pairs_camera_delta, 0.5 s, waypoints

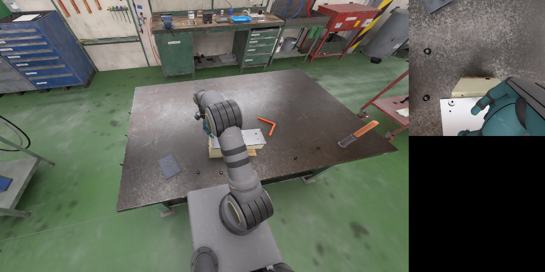R 53 -2 746, 61 79 4, -35 23 91, 15, tips 13 20 105, 13 59 105, 5 36 62. Base. Camera 1551, 0 -59 -81

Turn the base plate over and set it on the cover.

position x=+114 y=-18 z=-6 rotation rx=+0.0 ry=+21.1 rz=+28.6 grip=+1 thumb thumb_x=+0 thumb_y=+0 thumb_z=-1 index index_x=+0 index_y=+0 index_z=+0 middle middle_x=+0 middle_y=+0 middle_z=+0 | base forward=+0 left=+0 turn_left=+0.0
